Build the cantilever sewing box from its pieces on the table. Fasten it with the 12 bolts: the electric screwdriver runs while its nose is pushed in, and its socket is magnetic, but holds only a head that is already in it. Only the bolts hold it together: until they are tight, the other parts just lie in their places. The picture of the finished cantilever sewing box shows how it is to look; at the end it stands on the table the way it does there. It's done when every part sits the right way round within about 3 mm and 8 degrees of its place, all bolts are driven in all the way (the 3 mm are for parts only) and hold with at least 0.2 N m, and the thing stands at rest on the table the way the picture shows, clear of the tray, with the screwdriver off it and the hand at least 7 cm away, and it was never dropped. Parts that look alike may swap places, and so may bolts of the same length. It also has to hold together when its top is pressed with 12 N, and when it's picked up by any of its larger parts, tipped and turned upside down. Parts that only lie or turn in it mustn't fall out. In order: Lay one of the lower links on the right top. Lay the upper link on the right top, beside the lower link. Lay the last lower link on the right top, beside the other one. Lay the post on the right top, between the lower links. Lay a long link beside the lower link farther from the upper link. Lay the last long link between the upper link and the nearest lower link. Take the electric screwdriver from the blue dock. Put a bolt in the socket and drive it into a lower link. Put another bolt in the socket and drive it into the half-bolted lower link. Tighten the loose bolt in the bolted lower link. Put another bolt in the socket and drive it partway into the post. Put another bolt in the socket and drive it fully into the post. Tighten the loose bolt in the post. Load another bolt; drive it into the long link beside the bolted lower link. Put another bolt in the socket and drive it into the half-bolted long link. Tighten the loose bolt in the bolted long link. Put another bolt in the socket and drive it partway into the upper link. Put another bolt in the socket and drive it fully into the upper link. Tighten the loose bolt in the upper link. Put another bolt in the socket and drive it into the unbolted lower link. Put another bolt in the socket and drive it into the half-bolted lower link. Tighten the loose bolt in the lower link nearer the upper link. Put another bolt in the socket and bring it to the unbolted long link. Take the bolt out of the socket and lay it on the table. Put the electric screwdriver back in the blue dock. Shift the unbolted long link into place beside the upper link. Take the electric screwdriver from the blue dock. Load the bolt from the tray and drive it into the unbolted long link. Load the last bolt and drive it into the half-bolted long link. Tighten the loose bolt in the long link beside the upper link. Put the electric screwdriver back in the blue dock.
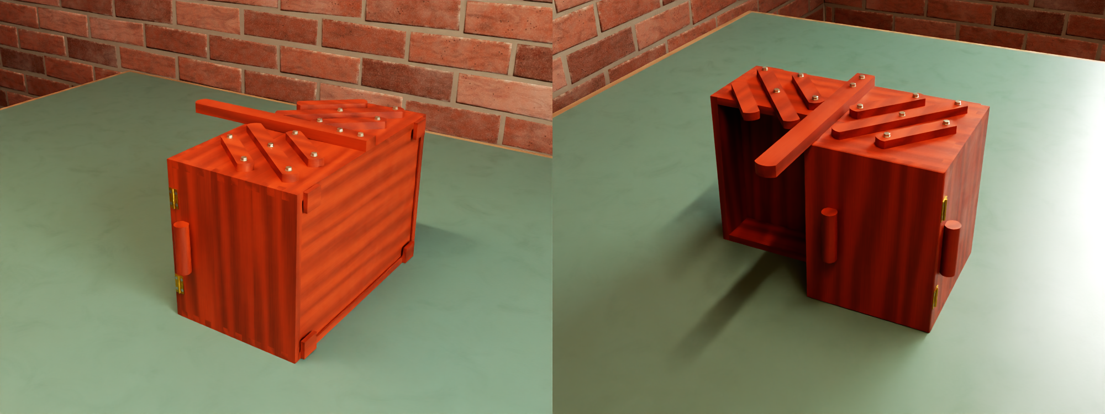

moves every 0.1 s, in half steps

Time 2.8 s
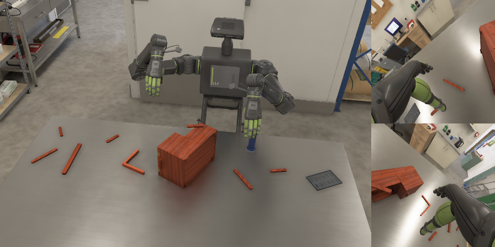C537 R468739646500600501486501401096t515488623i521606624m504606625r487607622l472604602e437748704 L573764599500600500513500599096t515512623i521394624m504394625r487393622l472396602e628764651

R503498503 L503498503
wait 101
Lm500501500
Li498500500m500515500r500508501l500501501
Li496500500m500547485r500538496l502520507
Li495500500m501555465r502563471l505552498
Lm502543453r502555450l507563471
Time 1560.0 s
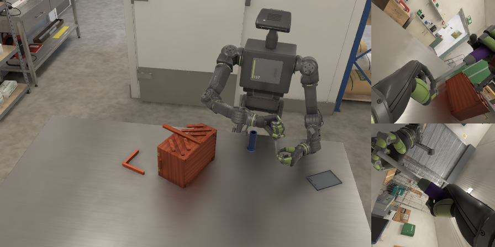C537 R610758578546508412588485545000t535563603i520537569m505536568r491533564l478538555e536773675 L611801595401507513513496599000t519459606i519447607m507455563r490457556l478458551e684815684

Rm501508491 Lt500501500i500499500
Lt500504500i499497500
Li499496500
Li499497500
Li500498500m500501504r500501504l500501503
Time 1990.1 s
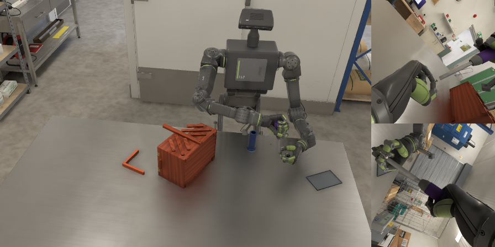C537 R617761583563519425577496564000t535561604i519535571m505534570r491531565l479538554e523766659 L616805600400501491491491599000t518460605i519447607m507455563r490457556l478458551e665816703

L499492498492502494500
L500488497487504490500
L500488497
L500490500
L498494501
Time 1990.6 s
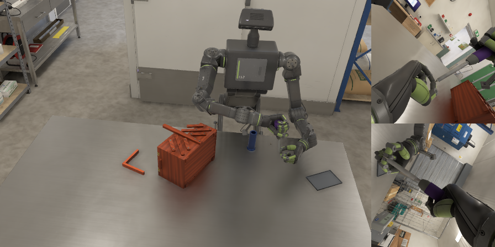C537 R617761583563519425577496564000t535561604i519535571m505534570r491531565l479538554e523766659 L616803599400505493493497600000t518460605i519447607m507455563r490457556l478458551e665816701

Rm501509487l501499500
L498494501
Rr498511485 L497492503
L497492503
L497492503
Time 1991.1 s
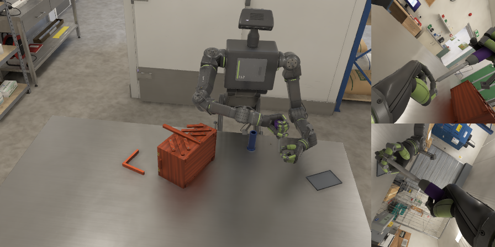C537 R617761583563519425577496564000t535561604i519535571m506534570r491531565l479537554e523766659 L616803599400505493493497600000t518460605i519447607m507455563r490457556l478458551e665816701

Rm500509487l501501500
Ri502511485
hold
L498494501
hold
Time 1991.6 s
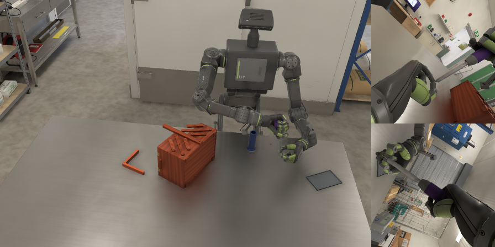C537 R617761583563520425577496564000t535561604i520535571m506534570r491531565l479538554e523766659 L616803599400505493493497600000t518460605i519447607m507455563r490457556l478458551e665816701

hold
Rr499511486
Rm499509487
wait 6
Rm500509487
hold
hold
hold
hold
Rr499511486
hold
hold
hold
Rm501509487
hold
hold
hold
hold
hold
Rm500509487
hold
hold
hold
Rl501501501
Rm499509487
hold
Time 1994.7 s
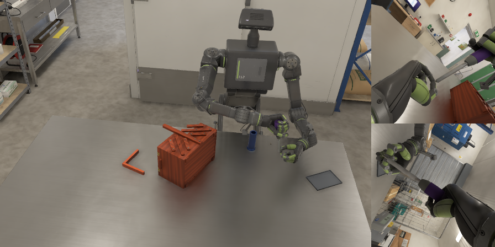C537 R617761583563519425577496564000t535561604i520535571m505535570r491531566l479538555e523766659 L616802599400505493493497600000t518460605i519447607m507455563r490457556l478458551e665816701

hold
hold
Rl501500500
hold
Ri501511484
hold
Rm500508487
hold
Rt499503498
Ri502511484
Rl501499500
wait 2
Rm501508487 L497496503
L496494501
L494490502
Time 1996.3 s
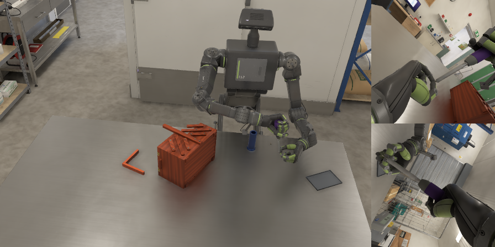C537 R617761583563519425577496564000t535562604i520535571m506534570r491531566l479537555e523766659 L616802599400505493493497600000t518460605i519447607m507455563r490457556l478458551e665816701

L494488502
L494490502499500498500
Rr499511485l501501500 L494490502
L494488502
Rm500508487 L497488503
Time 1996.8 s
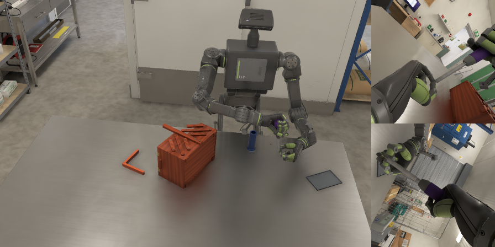C537 R617760583563520425577496564000t535562604i520535571m506534570r491531566l479538555e523765659 L615801599400506493493497600000t518460605i519447607m507455563r490457556l478458551e665816701

L497488503
hold
Lt503488493i502510495
L498494501
Rm499508487 Lt503490494i502509495l500500501
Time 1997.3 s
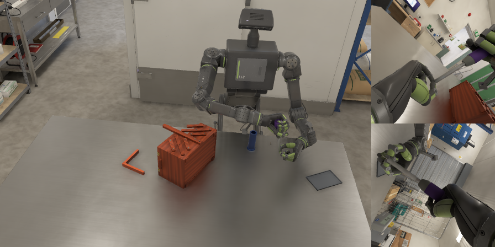C537 R617760583563520425577496564000t535562604i520535571m506534570r491531565l479538555e523765659 L615800599400505493493497600000t518459605i519447607m507455563r490457556l478458551e666815701

Lm500500501r499500501
L498496501t503489493
L498500501i502510494
L500504503
L501506502t503488492
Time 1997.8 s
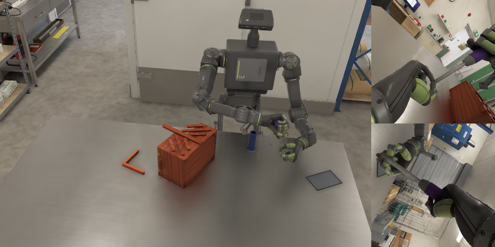C537 R617761583563520425577496564000t535562604i520535571m505534570r491531565l479538555e523765659 L615801599400505493493498600000t518459606i520447608m507455564r489457557l478458552e665816701

L501504502r500500499
Rm500508487 L501502502i502511493m500500499
Ll500500499
L500500503t503487492
Rl501500499
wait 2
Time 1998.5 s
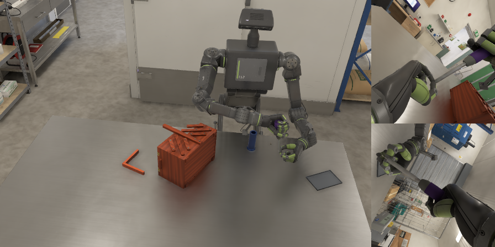C537 R617761583563519425577496564000t535562604i520535571m505534570r491531565l479538554e523766659 L615802599400505493493498600000t518459606i519447608m507455563r490457556l478458551e665816701

Rl501500500
Rm500508487
hold
hold
hold
hold
hold
hold
Lt502487491
hold
hold
hold
hold
hold
Rl501500501
hold
hold
hold
hold
hold
Rl501501500
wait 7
Lt501487491
hold
hold
Rl500499500
hold
hold
hold
hold
Rl501500499
hold
hold
hold
hold
Ri502511485l501501500
L500500503
hold
hold
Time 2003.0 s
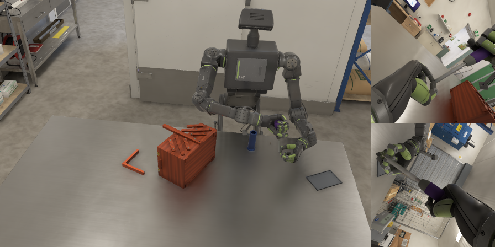C537 R617761583563519425577496563000t535562604i520535571m505534570r491531566l479538554e523766659 L615802599400506493493498600000t519459606i519447608m507455563r490457556l478458551e665816701

hold
hold
Rr498511485
hold
hold
hold
Ri501511485
hold
hold
hold
hold
hold
Rl501500501
hold
Rr499511485
hold
Ri502511484l501500500
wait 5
Li502511494
Rm500508486
hold
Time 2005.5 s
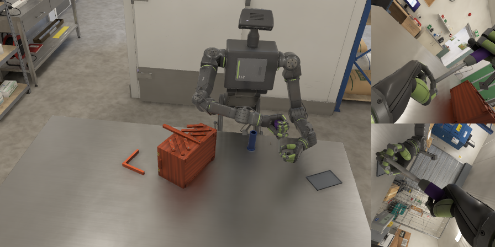C537 R617761583563519425577496563000t535562604i520535571m506534570r491531565l479538555e523766660 L615802599400506493493497600000t519459606i520447608m507455563r490457556l478458551e665816701

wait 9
Rl501500499
Ri501511484
hold
hold
Rl501501500 Li501511493
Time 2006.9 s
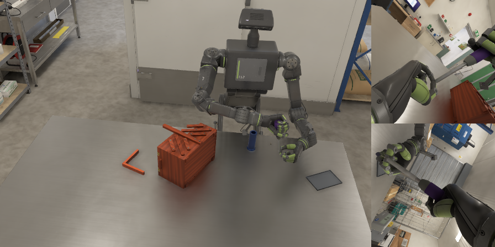C537 R617761583563519425577496563000t535562604i519535571m506534570r491531565l479538554e523766659 L615802599400506493493497600000t519459606i520447608m507455563r490457556l478458551e665816701

Rm500508487
hold
hold
hold
hold
Rl500500501
hold
hold
Rl501500500
hold
hold
hold
hold
hold
hold
Ri502511484
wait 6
Rr499511486
Rl501499500
L498496501i501511492
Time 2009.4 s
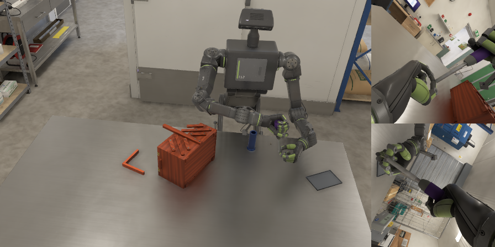C537 R617761583563519425577496563000t535562604i520535571m506534570r491531566l479538555e523766659 L615802599400506493493497600000t519459606i520447608m507455563r490457556l478458551e665816701

Lt501492495i501508495
Lt500498499i500502499
Lt500502500i500499500
Lt500504500i497496500
Rl500501500 Lt500505500i499495500
